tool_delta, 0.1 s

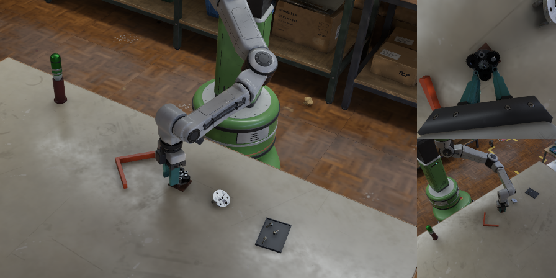R -54 1309 1425, 0 100 -1, 50 -1 -87, 30. Base. Camera 1349, 3 63 78, 100 -5 0

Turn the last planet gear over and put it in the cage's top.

R500500500500500500471 B500500500
